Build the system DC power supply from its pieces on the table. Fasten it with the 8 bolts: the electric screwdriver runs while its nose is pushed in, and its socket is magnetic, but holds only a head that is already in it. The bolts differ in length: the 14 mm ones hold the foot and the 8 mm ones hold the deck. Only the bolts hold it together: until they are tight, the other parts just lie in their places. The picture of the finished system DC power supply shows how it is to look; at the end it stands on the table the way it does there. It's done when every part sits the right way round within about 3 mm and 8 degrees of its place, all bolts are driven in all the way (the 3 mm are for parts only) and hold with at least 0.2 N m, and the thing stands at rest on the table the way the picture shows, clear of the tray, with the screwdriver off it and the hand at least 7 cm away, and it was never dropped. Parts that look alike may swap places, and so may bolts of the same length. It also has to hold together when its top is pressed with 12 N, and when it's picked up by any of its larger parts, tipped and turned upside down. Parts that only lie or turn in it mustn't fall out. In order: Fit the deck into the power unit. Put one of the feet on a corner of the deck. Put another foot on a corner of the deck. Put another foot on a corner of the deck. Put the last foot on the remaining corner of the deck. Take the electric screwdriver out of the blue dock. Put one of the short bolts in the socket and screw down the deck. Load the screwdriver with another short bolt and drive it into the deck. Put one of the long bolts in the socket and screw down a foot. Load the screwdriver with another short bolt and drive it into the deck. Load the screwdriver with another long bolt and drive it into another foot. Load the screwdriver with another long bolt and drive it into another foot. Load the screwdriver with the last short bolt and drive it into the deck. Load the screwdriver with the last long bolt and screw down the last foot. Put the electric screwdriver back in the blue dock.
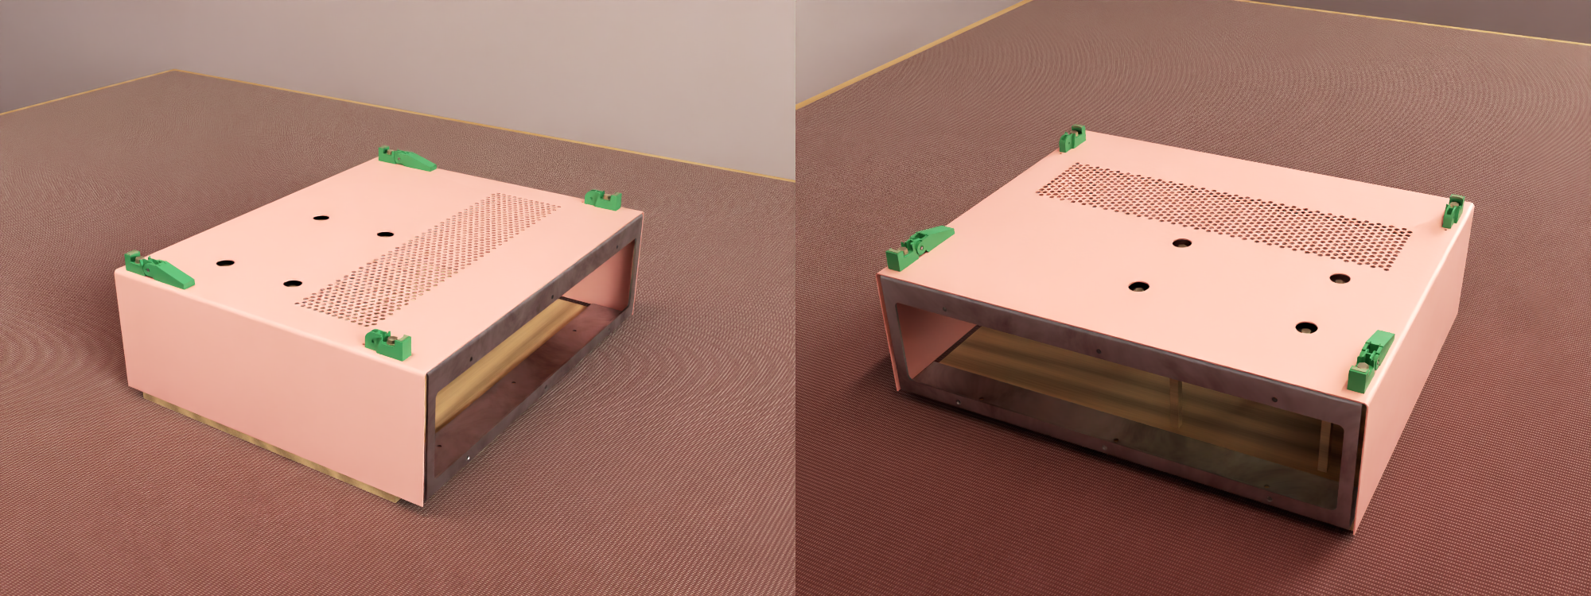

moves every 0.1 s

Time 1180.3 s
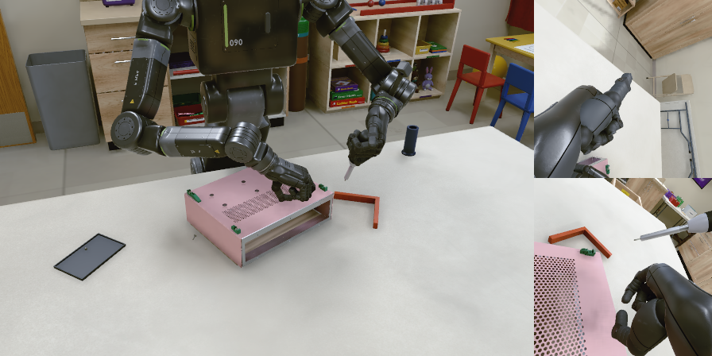C531 R516669496511599505599488504003t517534606i518560608m507543574r490540566l478539559e417634520 L537615473406509468468454583000t565405580i522462574m505469566r489470566l471454576e590626580

L485494550483510501500
L485492549483509501500m500497495
L485493549483509501500
L485494548484509501500
L485494548484510502500
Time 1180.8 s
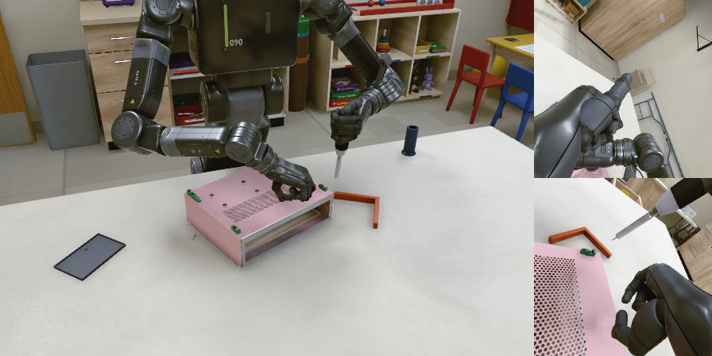C531 R516669496511599505599489505003t517534606i518560608m507543574r490540566l478539559e418634520 L529612498402500482482481596000t565405580i522462574m505469566r489470566l471455576e591632602

R499499501 L486493547483510502500
L485495547483509501500
L485500545485508501500
L488509532489506501500
L493516517494504500500
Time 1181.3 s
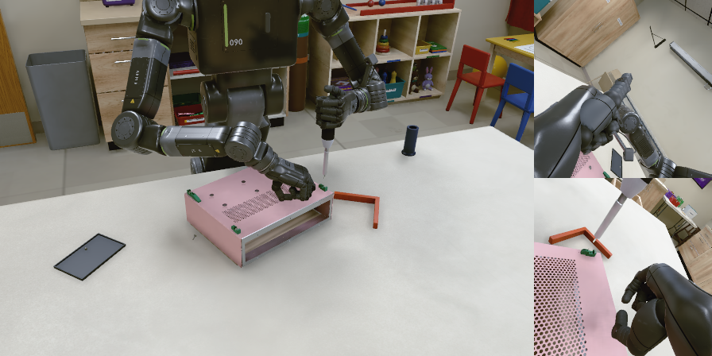C531 R516668496511599505599489505003t517534606i518560608m507543574r490540566l478539559e418634520 L523613519400495495494505600000t565405580i522462574m505469565r489470565l471455576e581638620

L497513505
L499505501
L500500500500501500500
hold
L499499500
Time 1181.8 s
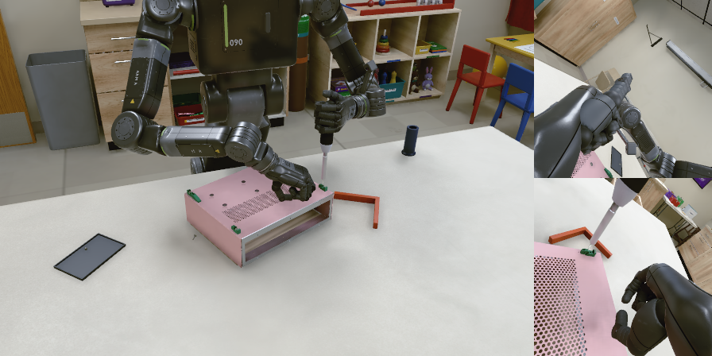C531 R516669496511599505599489505003t517534606i518560608m507543574r490540566l478539559e418634520 L523616520400494496496506600000t565405580i522462574m505469565r489470565l471455576e578640621

hold
L499499500499500499500
hold
hold
hold
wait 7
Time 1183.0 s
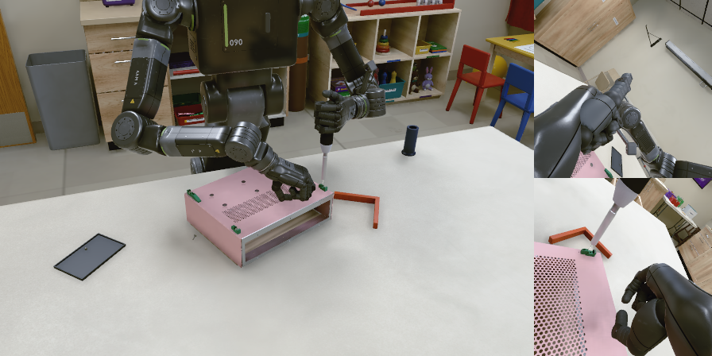C531 R516669496511599505599489505003t517534606i518560608m507543574r490540566l478539559e418634520 L522616520400494496496506600000t565405580i522462574m505469565r489470565l471455576e577640621

hold
hold
hold
hold
hold
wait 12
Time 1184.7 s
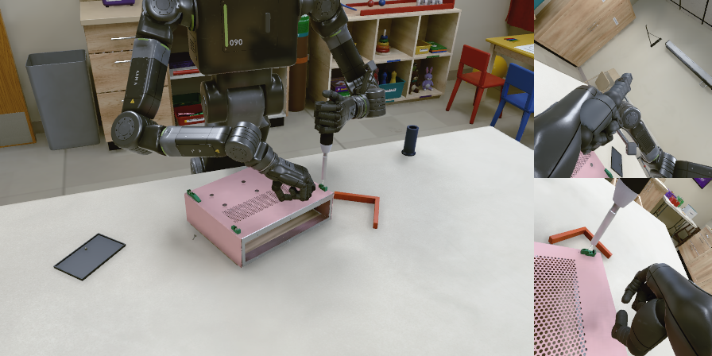C531 R516669496511599505599489505003t517534606i518560608m507543574r490540566l478539559e418634520 L522616520400494496496506600000t565405580i522462574m505469565r489470565l471455576e577640621

hold
hold
hold
hold
hold
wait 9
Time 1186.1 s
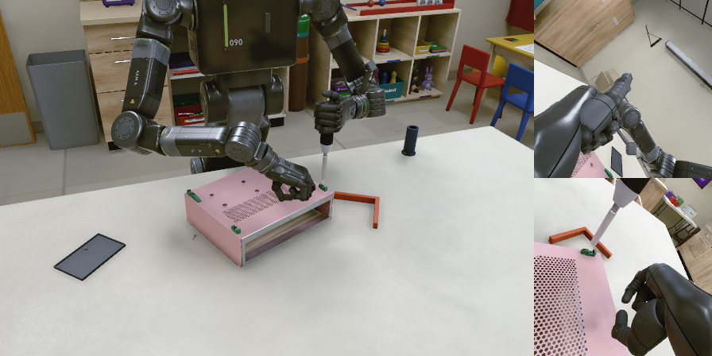C531 R516669496511599505599489505003t517534606i518560608m507543574r490540566l478539559e418634520 L522616520400494496496506600000t565405580i522462574m505469565r489470565l471455576e577640621

hold
hold
hold
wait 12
L500500499
L502501498
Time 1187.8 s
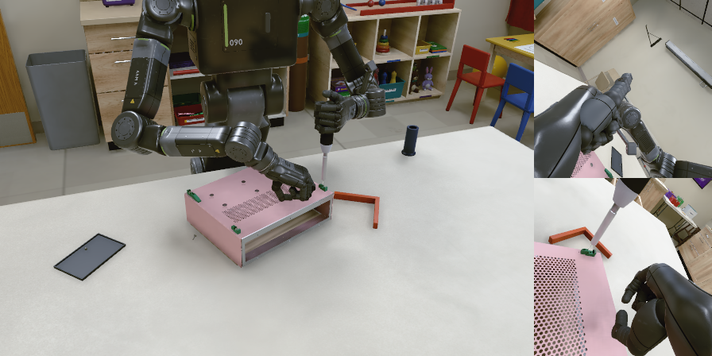C531 R516669496511599505599489505003t517534606i518560608m507543574r490540566l478539559e418634520 L523616520400494496496506600000t565405580i522462574m505469565r489470565l471455576e577640621

L502502497
L501503498
L499504499
L499503500
hold
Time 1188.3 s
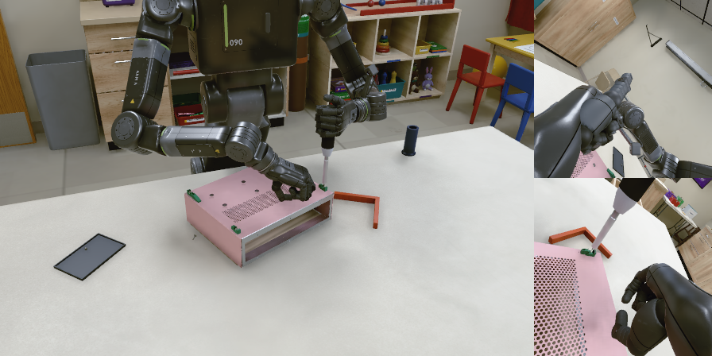C531 R516669496511599505599489505003t517534606i518560608m507543574r490540566l478539559e418634520 L523618519400494497496506600000t565405580i522462574m505469565r489470565l471455576e576641621

L500500500
L500500500
L500501500
L499501501
L499501501
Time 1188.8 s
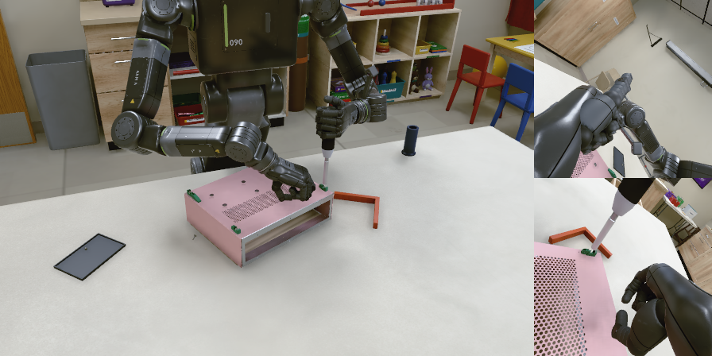C531 R516669496511599505599489505003t517534606i518560608m507543574r490540566l478539559e418634520 L523619519400494496496506600000t565405580i522462574m505469565r489470565l471455576e576641621

L500501501
L500502501
L500502501
L500502500
hold
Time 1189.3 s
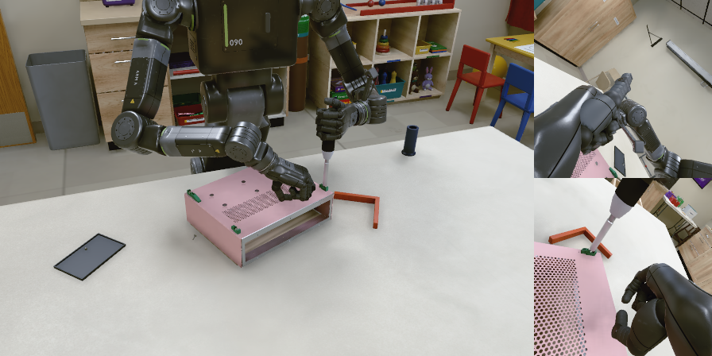C531 R516669496511599505599489505003t517534606i518560608m507543574r490540566l478539559e418634520 L524620519400494496496507600000t565405580i522462574m505469565r489470565l471455576e575641621

L499499500
hold
hold
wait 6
L499499501
L499499502
